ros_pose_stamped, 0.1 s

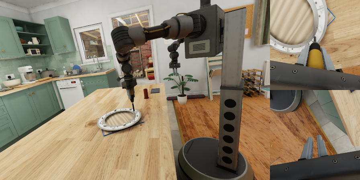R 420 -310 140, 0 0 -100, 98 17 0, 13. L 441 417 139, -1 1 -100, 0 -100 -1, 30. Base. Camera -186 1061 440, 65 -71 -28, -76 -63 -15
right_pose: {position: {x: 0.4200, y: -0.3103, z: 0.1404}, orientation: {x: 0.643, y: 0.766, z: 0.001, w: 0.001}}
right_gripper: {position: 0.0127}
left_pose: {position: {x: 0.4406, y: 0.4167, z: 0.1391}, orientation: {x: -1.000, y: -0.001, z: 0.005, w: 0.003}}
left_gripper: {position: 0.0302}
base: {forward: 0.0000, left: 0.0000, turn_left: 0.000}

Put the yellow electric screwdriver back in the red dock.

right_pose: {position: {x: 0.4205, y: -0.3100, z: 0.1400}, orientation: {x: 0.643, y: 0.766, z: 0.001, w: 0.001}}
left_pose: {position: {x: 0.4414, y: 0.4147, z: 0.1519}, orientation: {x: -1.000, y: 0.000, z: 0.002, w: 0.002}}
left_gripper: {position: 0.0013}
